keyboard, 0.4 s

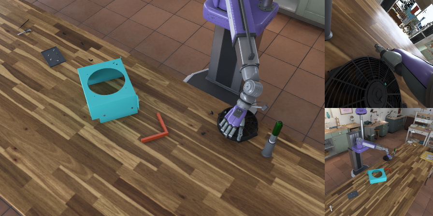R 337 1326 947, -4 100 3, -63 -1 -78, 0, tips 64 95 80, 23 89 110, 5 93 116, -14 88 111, -33 77 96. Base. Camera 1344, 0 77 63, 100 0 0

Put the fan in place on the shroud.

> d18 r1 w41 e8
